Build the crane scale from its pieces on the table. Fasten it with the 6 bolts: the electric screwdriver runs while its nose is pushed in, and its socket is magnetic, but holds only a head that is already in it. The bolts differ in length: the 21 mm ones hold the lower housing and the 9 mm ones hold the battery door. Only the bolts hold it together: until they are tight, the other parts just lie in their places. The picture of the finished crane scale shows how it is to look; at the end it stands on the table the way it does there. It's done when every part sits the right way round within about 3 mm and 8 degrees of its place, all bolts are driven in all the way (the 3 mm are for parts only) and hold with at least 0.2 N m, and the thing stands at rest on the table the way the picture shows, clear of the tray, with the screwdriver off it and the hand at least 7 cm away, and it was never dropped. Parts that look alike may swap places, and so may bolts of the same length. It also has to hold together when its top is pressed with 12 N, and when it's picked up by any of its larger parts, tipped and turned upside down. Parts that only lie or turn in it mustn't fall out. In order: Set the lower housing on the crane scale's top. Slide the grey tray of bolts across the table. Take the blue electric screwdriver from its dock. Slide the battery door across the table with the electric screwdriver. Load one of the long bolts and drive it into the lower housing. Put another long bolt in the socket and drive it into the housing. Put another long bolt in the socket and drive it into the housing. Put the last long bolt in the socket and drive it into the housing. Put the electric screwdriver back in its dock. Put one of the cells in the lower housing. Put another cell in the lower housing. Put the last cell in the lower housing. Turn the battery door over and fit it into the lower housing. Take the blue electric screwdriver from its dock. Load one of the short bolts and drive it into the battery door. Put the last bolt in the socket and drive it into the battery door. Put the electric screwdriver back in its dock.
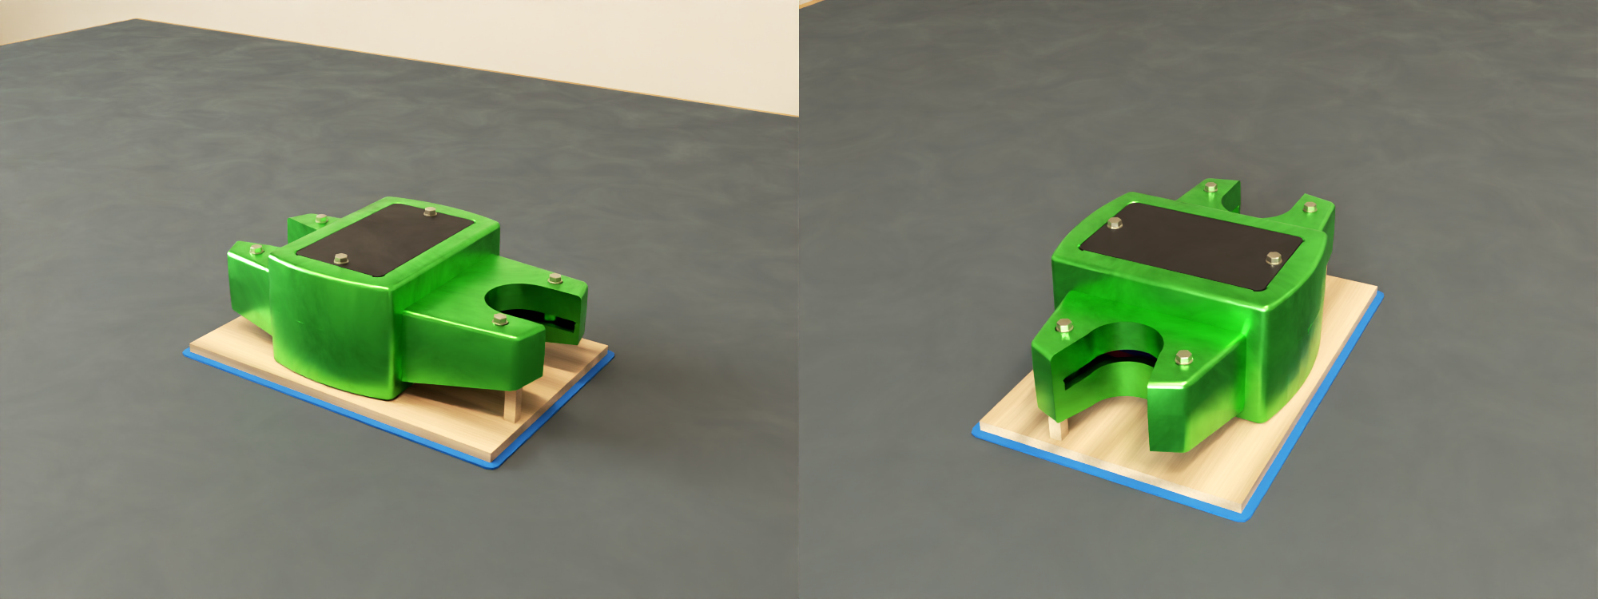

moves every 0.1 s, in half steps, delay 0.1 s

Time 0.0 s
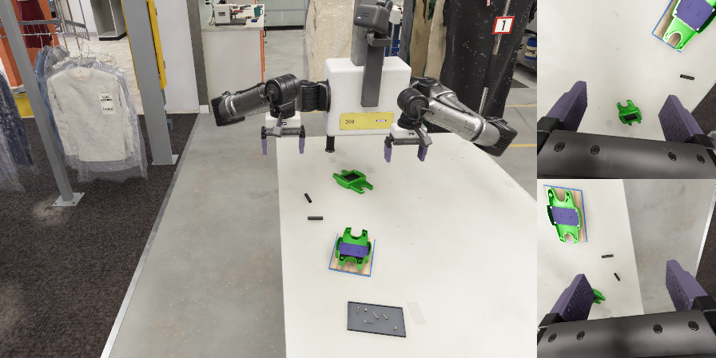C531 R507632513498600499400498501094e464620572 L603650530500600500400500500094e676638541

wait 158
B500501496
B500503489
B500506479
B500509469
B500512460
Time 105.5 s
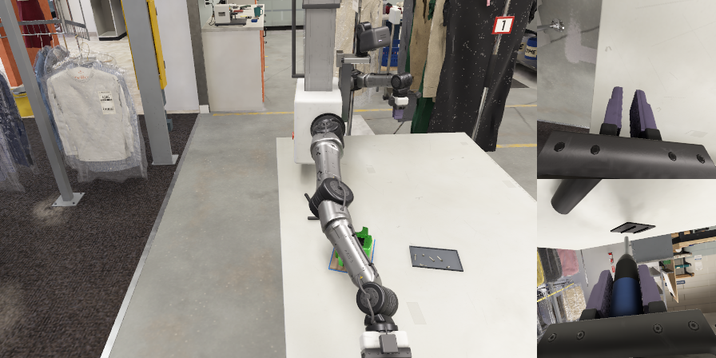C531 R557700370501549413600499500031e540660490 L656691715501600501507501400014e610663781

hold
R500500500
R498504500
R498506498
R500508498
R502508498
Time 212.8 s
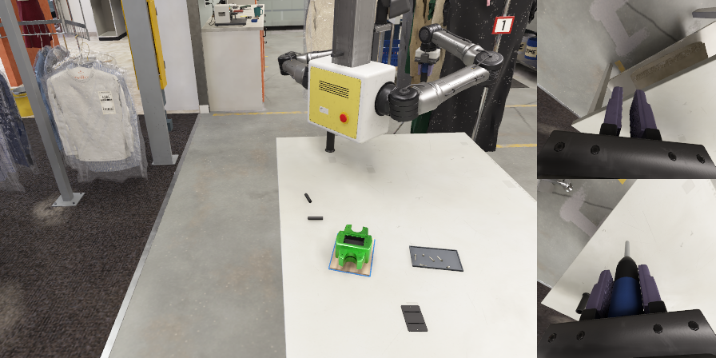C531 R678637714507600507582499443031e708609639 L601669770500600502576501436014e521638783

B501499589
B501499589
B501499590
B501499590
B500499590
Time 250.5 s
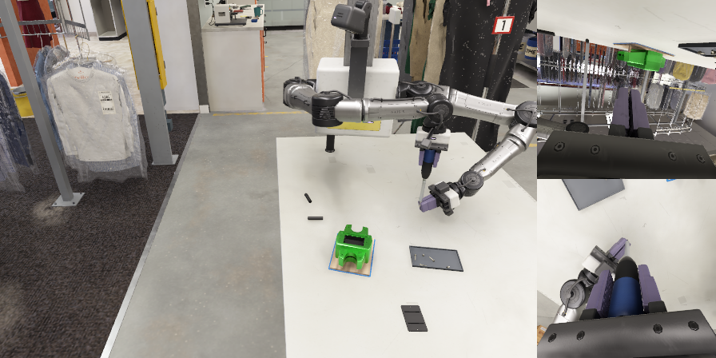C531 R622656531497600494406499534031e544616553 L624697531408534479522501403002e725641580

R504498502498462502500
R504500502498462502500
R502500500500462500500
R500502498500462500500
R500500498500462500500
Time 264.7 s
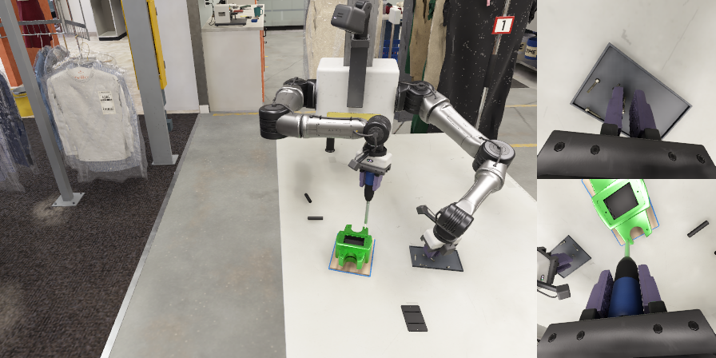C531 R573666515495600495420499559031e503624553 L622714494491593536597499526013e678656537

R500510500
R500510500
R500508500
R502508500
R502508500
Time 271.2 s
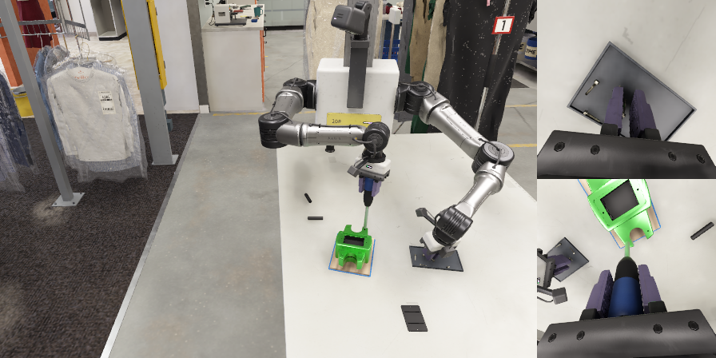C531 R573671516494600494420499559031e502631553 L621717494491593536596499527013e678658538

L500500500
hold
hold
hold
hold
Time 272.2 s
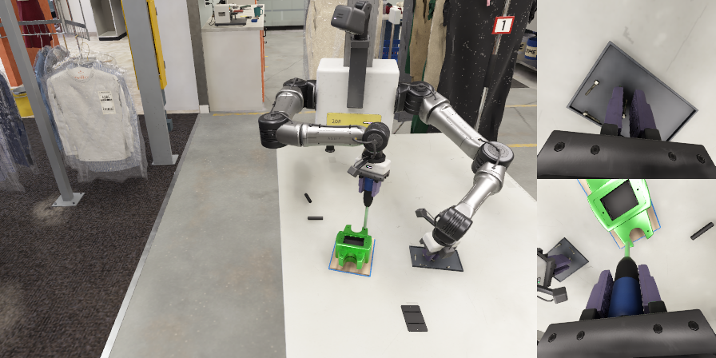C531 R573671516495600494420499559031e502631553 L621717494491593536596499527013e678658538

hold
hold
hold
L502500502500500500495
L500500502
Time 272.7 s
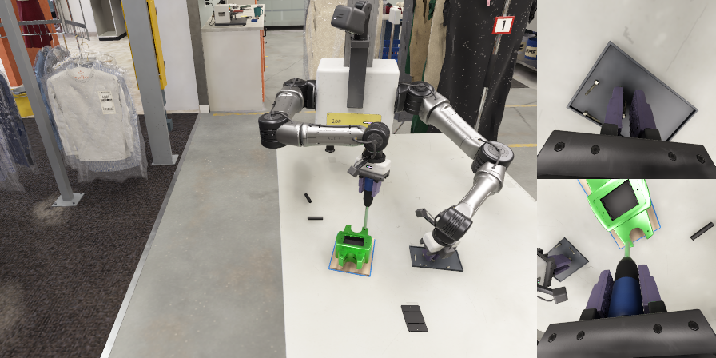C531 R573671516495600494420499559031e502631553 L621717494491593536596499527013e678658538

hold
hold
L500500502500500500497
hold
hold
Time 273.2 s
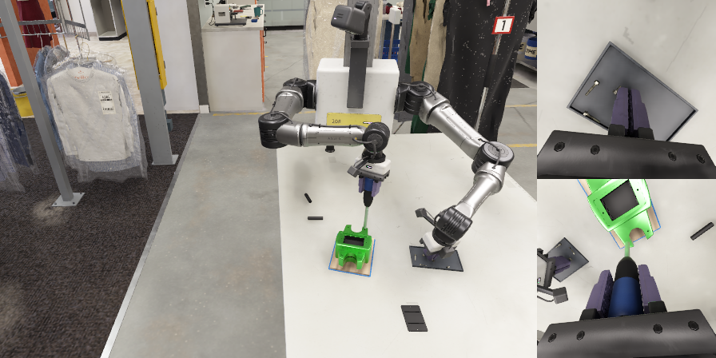C531 R573671516495600495420499559031e502631553 L621717494491593536596499527002e678658538

L500502502
hold
hold
hold
hold
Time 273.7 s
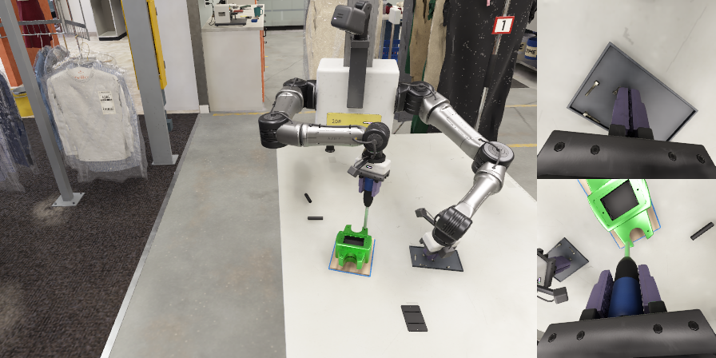C531 R573671515495600494420499559031e502631553 L621717494491593536596499527002e678658538

hold
hold
hold
hold
hold
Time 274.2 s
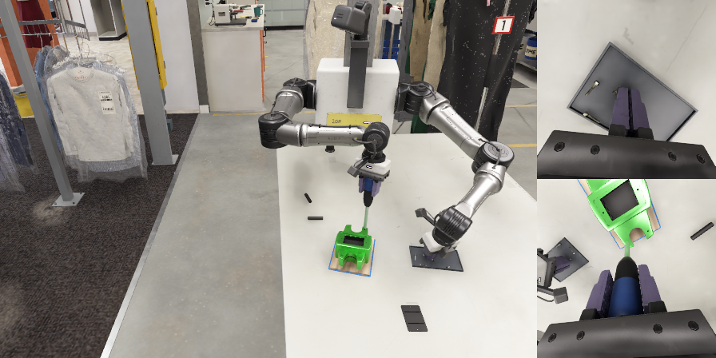C531 R573671516495600494420499559031e502631553 L621717494491593536596499527002e678658538

hold
hold
hold
hold
hold
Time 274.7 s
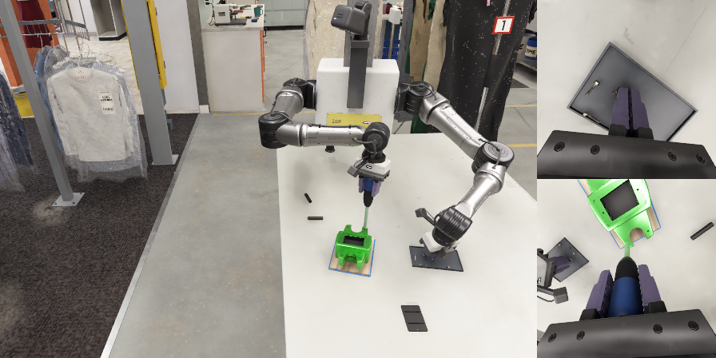C531 R573671515495600494420499559031e502631553 L621717494491593536596499527002e678658538

hold
hold
hold
hold
hold
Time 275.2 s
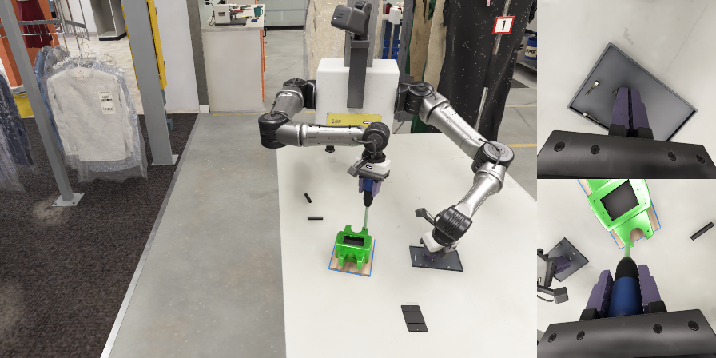C531 R573671515494600494420499559031e502631553 L621717494491593536596499527002e678658538

hold
hold
hold
hold
hold
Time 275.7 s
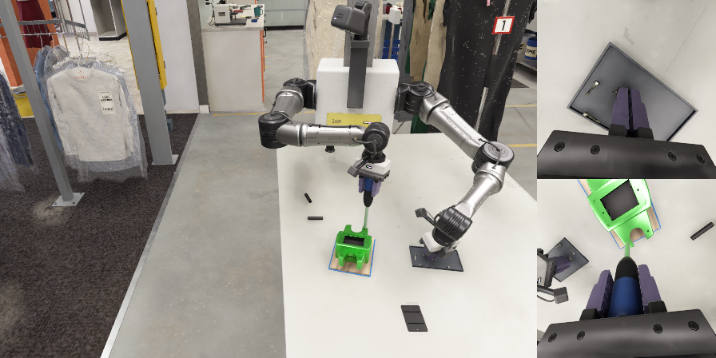C531 R573671515494600494420499559031e502631553 L621717494491593536596499527002e678658538

hold
hold
hold
hold
hold
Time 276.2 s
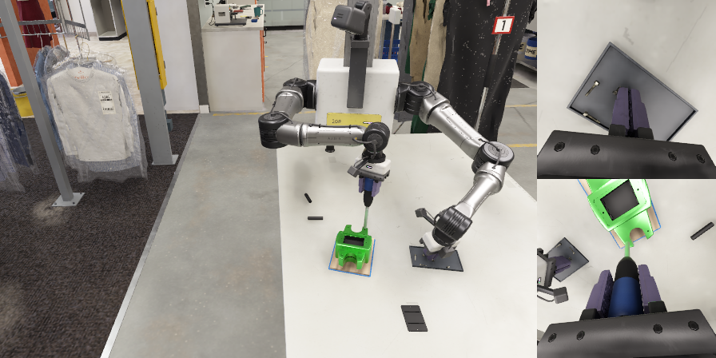C531 R573671515495600494420499559031e502631553 L621717494491593536596499527002e678658538

hold
hold
hold
hold
hold
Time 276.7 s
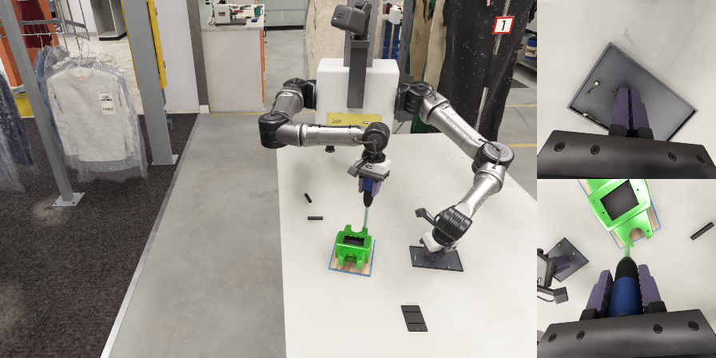C531 R573671515494600494420499559031e502631553 L621717494491593536596499527002e678658538

hold
hold
hold
hold
hold
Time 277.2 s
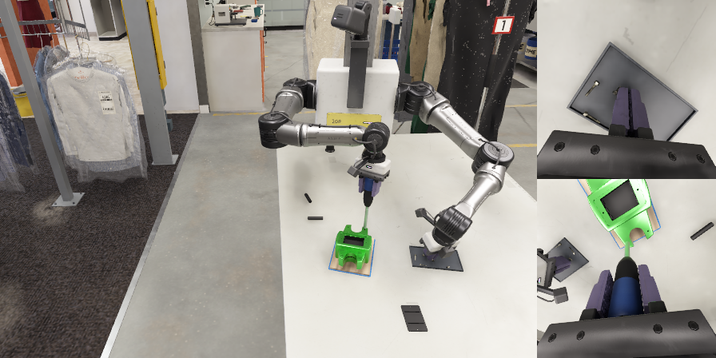C531 R573671515494600494420499559031e502631553 L621717494491593536596499527002e678658538

hold
hold
hold
hold
hold
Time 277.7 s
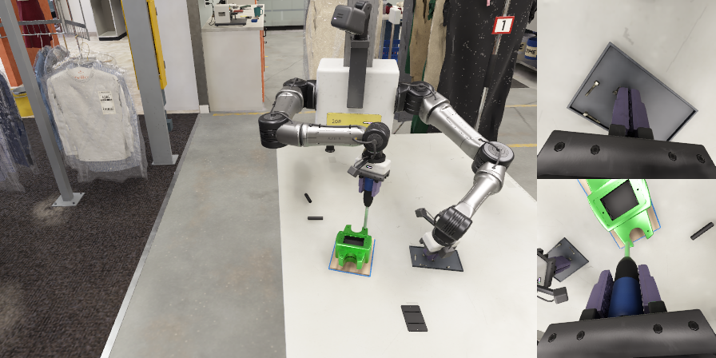C531 R573671515495600494420499559031e502631553 L621717494491593536596499527002e678658538

hold
hold
hold
hold
hold
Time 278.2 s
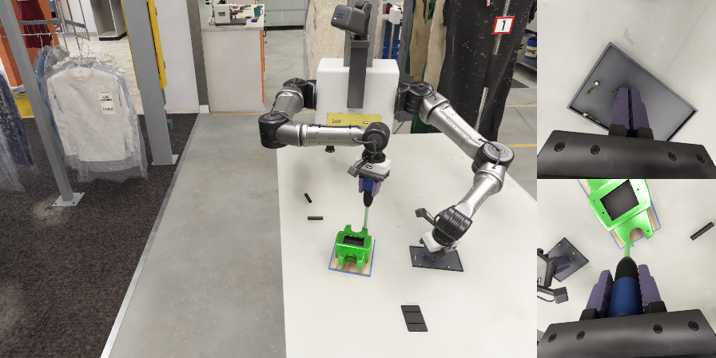C531 R573671515494600494420499559031e502631553 L621717494491593536596499527002e678658538

hold
hold
hold
hold
hold
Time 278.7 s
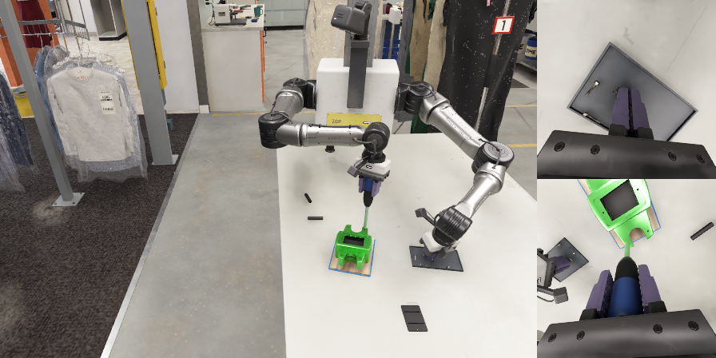C531 R573671516494600494420499559031e502631553 L621717494491593536596499527002e678658538

hold
hold
hold
hold
R502510502
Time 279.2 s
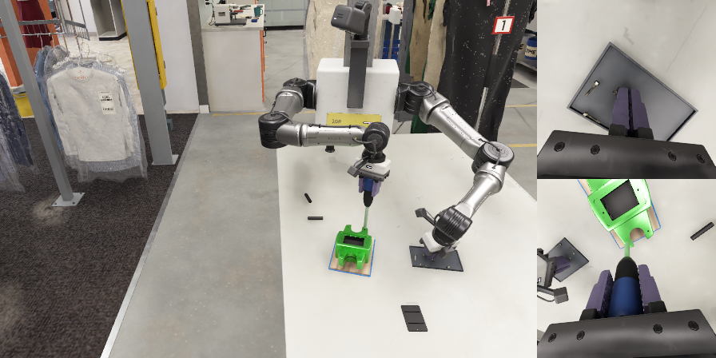C531 R573671515494600494420499559031e502631553 L621717494491593536596499527002e678658538

hold
hold
hold
hold
hold
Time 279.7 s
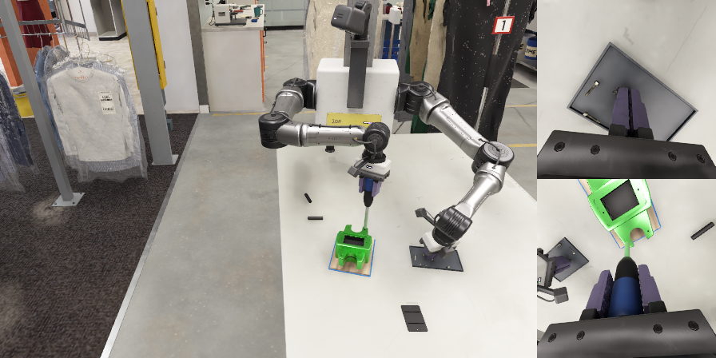C531 R573671515494600494420499559031e502631553 L621717494491593536596499527002e678658538

hold
hold
hold
hold
hold
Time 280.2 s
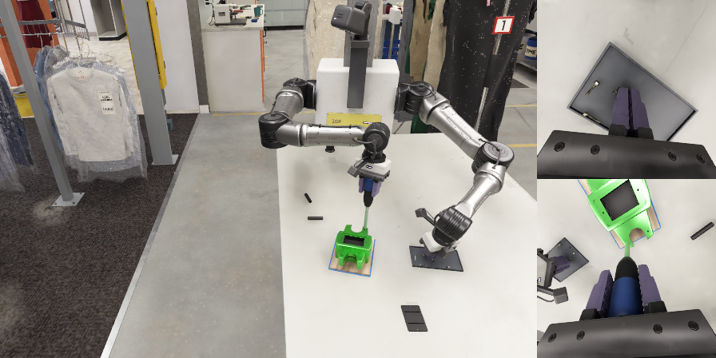C531 R573671515495600494420499559031e502631553 L621717494491593536596499527002e678658538

hold
hold
hold
hold
hold
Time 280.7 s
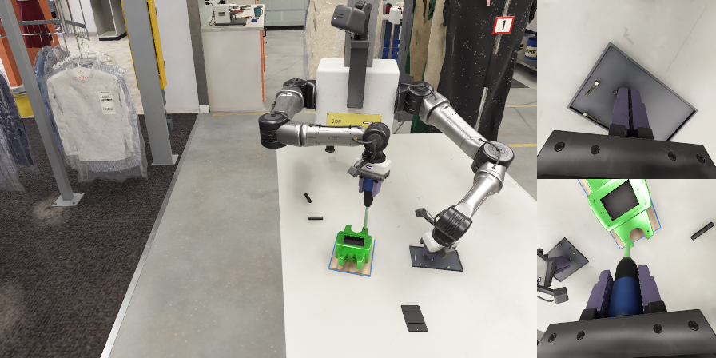C531 R573671515494600494420499559031e502631553 L621717494491593536596499527002e678658538

hold
hold
hold
hold
hold
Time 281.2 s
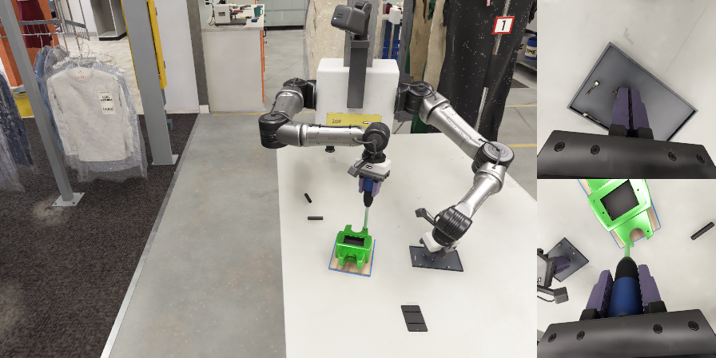C531 R573671515495600494420499559031e502631553 L621717494491593536596499527002e678658538

hold
hold
hold
hold
hold
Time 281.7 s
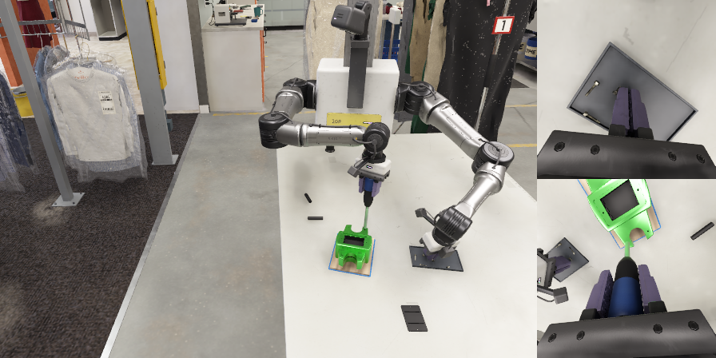C531 R573671515495600494420499559031e502631553 L621717494491593536596499527002e678658538

hold
hold
hold
hold
hold
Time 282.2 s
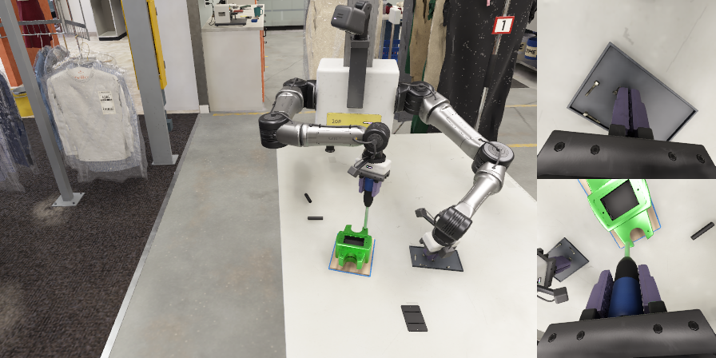C531 R573671515494600494420499559031e502631553 L621717494491593536596499527002e678658538

hold
hold
hold
hold
hold
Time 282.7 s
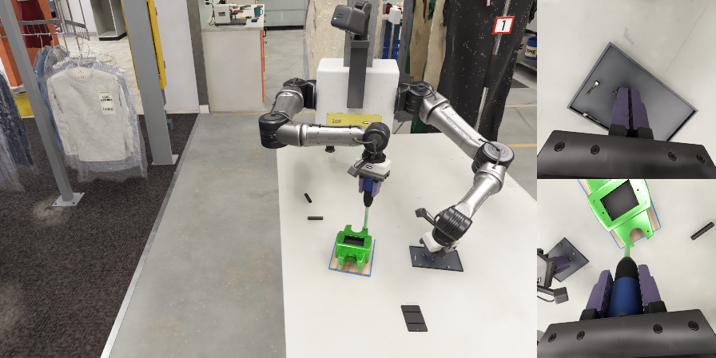C531 R573671515494600494420499559031e502631553 L621717494491593536596499527002e678658538

hold
hold
hold
hold
hold
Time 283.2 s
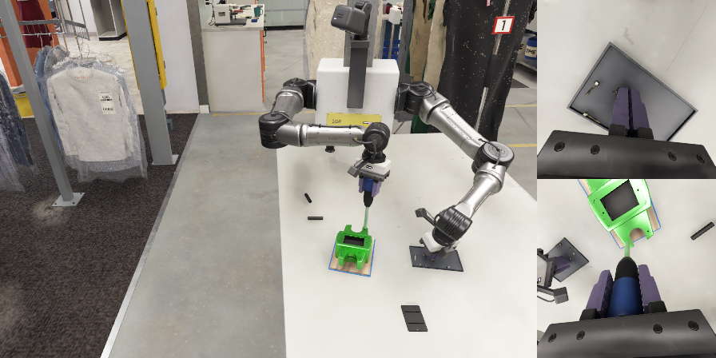C531 R573671515494600494420499559031e502631553 L621717494491593536596499527002e678658538

hold
hold
hold
hold
hold
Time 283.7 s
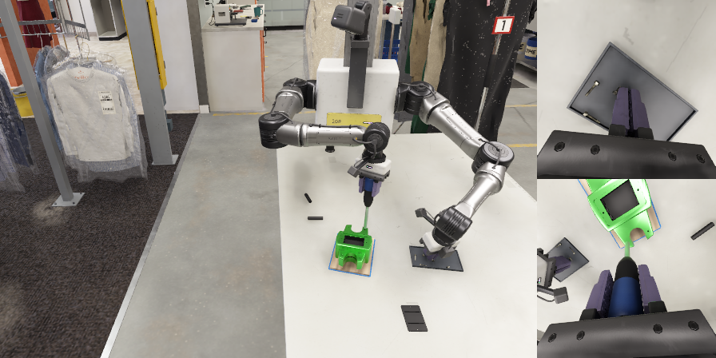C531 R573671515494600494420499559031e502631553 L621717494491593536596499527002e678658538

hold
hold
hold
hold
hold
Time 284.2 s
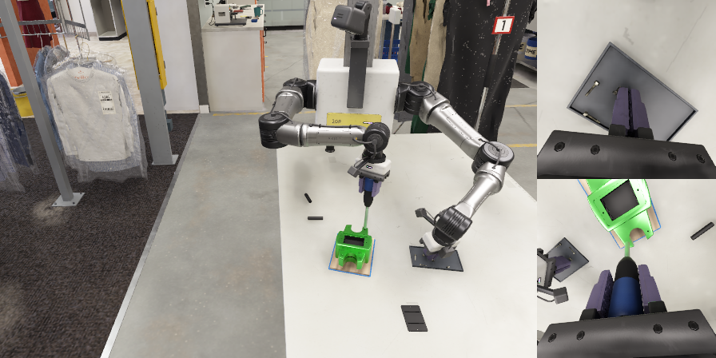C531 R573671515495600494420499559031e502631553 L621717494491593536596499527002e678658538

hold
hold
hold
hold
hold
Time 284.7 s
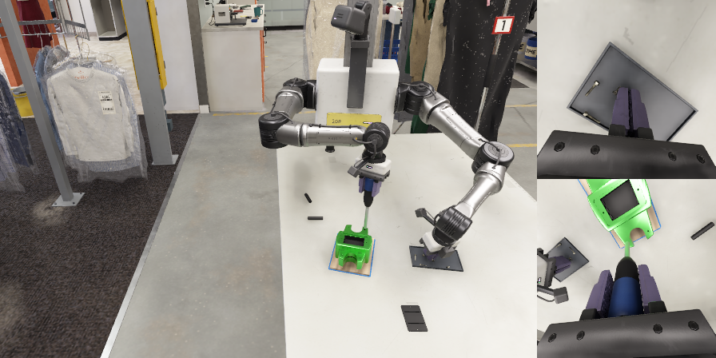C531 R573671515495600494420499559031e502631553 L621717494491593536596499527002e678658538

hold
hold
hold
hold
hold
